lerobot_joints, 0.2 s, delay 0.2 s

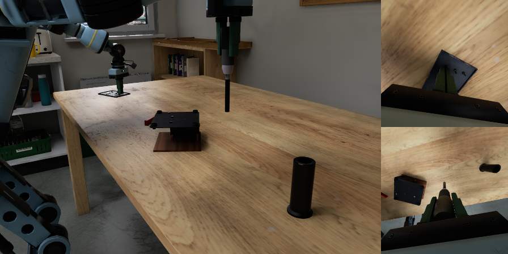R joints 111 68 -68 88 -92 109 19, 493 -482 291, 0 0 -100, 0 -100 0, 35. L joints 111 55 -121 60 -73 60 -52, 538 531 17, 0 0 -100, -79 -61 1, 2. Torso joints 428. Base. Camera 50 -1098 356, 46 83 -31, 87 -49 -2
{"right_j1.pos": 110.6, "right_j2.pos": 67.9, "right_j3.pos": -68.3, "right_j4.pos": 87.9, "right_j5.pos": -92.1, "right_j6.pos": 108.6, "right_j7.pos": 19.3, "right_grip.pos": 31, "left_j1.pos": 110.7, "left_j2.pos": 54.6, "left_j3.pos": -121.3, "left_j4.pos": 59.9, "left_j5.pos": -73.1, "left_j6.pos": 59.7, "left_j7.pos": -51.6, "left_grip.pos": 2, "t1.pos": 428.1, "forward.pos": 0.0, "left.pos": 0.0, "turn_left.pos": 0.0}

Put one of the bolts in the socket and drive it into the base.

{"right_j1.pos": 110.7, "right_j2.pos": 67.9, "right_j3.pos": -68.2, "right_j4.pos": 87.9, "right_j5.pos": -92.1, "right_j6.pos": 108.7, "right_j7.pos": 19.3, "right_grip.pos": 0, "left_j1.pos": 114.4, "left_j2.pos": 58.1, "left_j3.pos": -119.3, "left_j4.pos": 68.6, "left_j5.pos": -72.6, "left_j6.pos": 61.7, "left_j7.pos": -49.8, "left_grip.pos": 0, "t1.pos": 428.3, "forward.pos": 0.0, "left.pos": 0.0, "turn_left.pos": 0.0}
